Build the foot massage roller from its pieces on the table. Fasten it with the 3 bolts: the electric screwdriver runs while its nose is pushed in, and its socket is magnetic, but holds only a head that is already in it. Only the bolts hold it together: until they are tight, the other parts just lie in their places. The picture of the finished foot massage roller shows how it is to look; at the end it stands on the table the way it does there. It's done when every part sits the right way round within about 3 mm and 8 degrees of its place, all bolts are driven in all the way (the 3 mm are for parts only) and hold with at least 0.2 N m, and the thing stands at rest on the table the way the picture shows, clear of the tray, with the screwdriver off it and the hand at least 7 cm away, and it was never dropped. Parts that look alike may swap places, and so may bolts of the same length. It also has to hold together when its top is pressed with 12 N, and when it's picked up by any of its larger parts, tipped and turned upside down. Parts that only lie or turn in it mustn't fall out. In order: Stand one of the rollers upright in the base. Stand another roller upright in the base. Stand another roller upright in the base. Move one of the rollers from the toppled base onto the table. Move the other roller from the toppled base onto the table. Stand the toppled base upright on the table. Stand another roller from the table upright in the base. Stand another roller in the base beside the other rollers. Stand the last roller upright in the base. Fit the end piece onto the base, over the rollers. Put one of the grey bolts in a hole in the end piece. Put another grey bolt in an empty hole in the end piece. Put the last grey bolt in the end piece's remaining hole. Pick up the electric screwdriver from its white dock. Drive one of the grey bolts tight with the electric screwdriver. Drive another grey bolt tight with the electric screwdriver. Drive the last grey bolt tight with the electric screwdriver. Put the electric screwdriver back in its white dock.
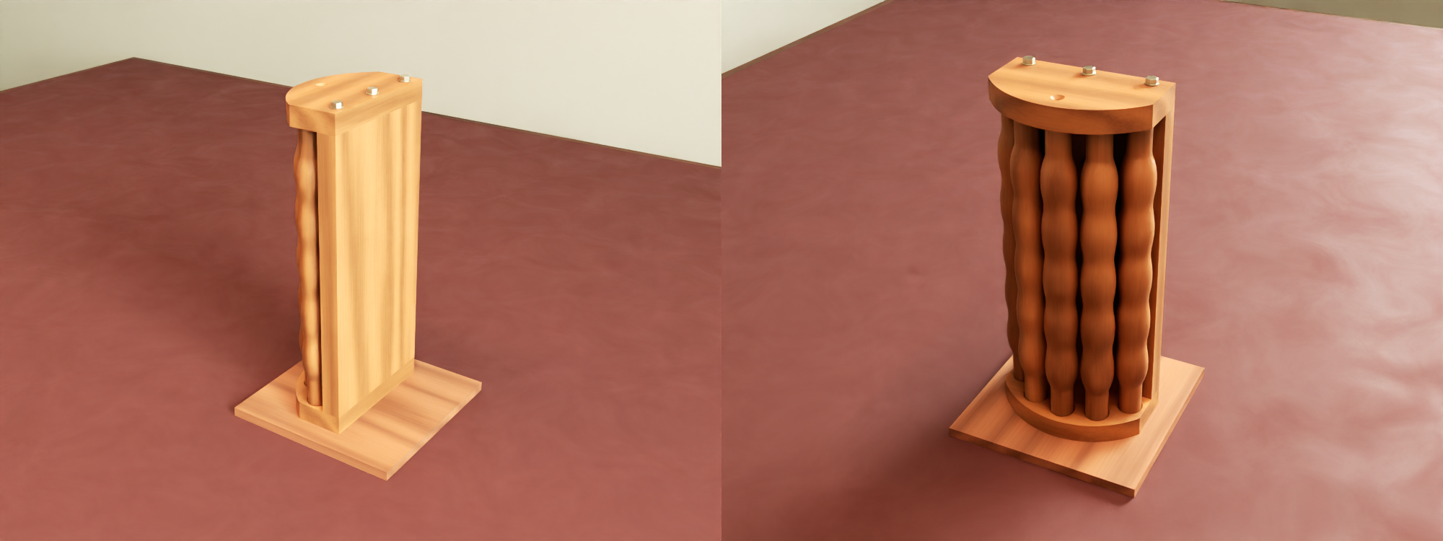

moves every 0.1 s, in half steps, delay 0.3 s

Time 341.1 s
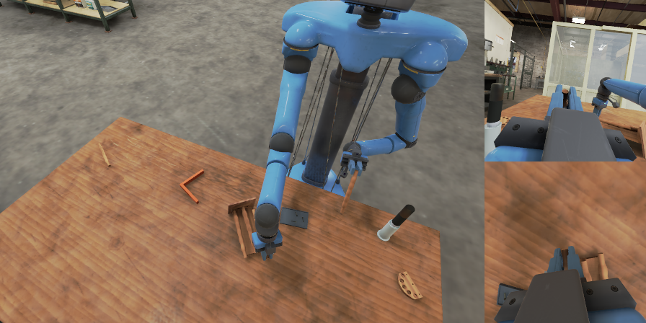C550 R520730332506598482403501475014e537677418 L603683391468459415406503534013e697715464

R501486502
R502494499
hold
R500498500
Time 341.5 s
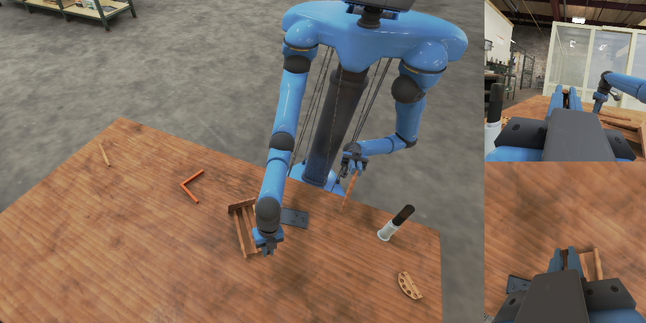C550 R520723332506598482403501475014e537675418 L604683391468459415406503534013e697715464

hold
hold
hold
hold
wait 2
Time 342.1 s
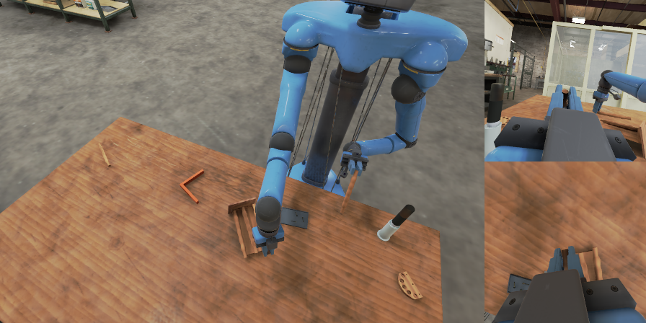C550 R520722332506598482403501474014e537675418 L604683391468459415406503534013e697715464

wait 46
R497498502
R492494505500504500500
R482488509503508501500
R468482513506514501500
R452476518508518502500
R437472528510522501500
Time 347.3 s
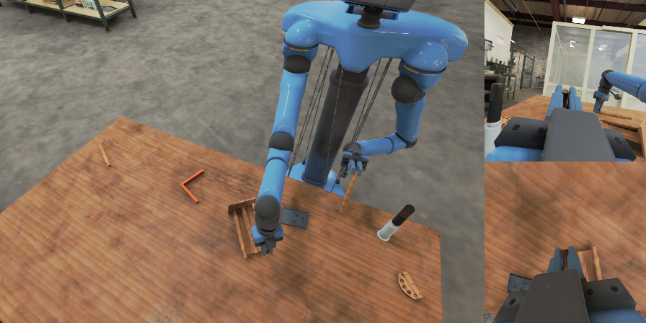C550 R518721333506598483403501477014e536675418 L604683391468459415406503534013e697715464

R425470538507526500500
R418468547506530501500
R415472553504530500500
R415478556502528499500
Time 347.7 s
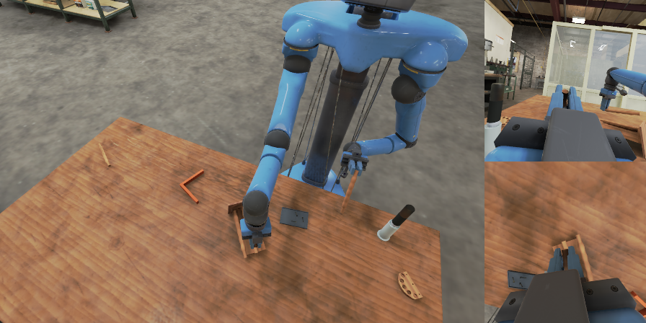C550 R507716337503599488400502491014e532672418 L604683391468459415406503534013e697715464

R417488559498526501500
R419496563497526502500
R420500564494524501500
R421502566494522501500
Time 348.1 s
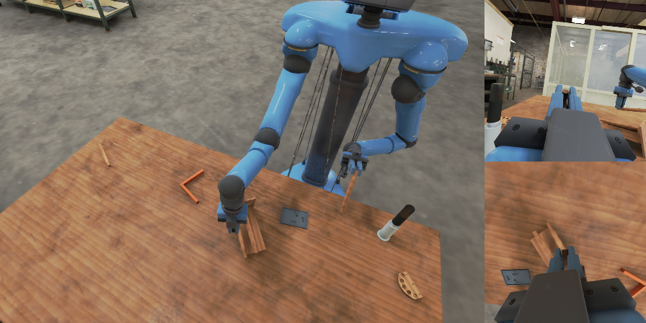C550 R485711351500599488401502516014e521676424 L603683391468459415406503534013e697715464

R421506566494522501500
R422510568493524504500
R425512568493522504500
R426514570493520504500
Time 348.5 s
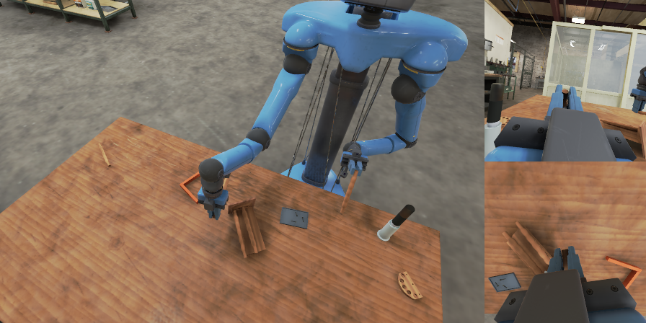C550 R468711365496599484406502533014e513683434 L603683391468459415406503534013e697715464

R427514572493522504500
R428516574493522504500
R429518575493520504500
R432520576493520504500
